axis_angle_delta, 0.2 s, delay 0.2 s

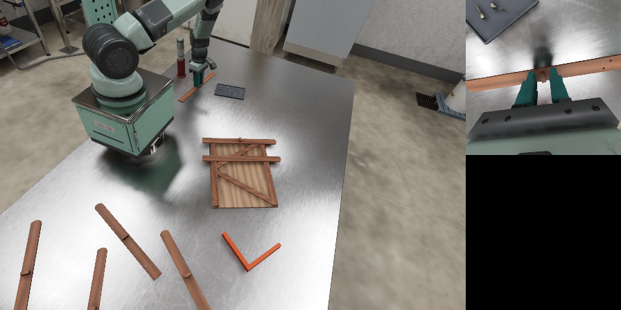R 42 443 21, 0 0 -100, -11 -99 0, 26. Camera 527 -560 773, -16 64 -75, 92 37 12

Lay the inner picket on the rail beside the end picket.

position: 0.0 0.0 -0.1; rotation: 0.12 -0.07 0.99 0.5; gripper: 0.0
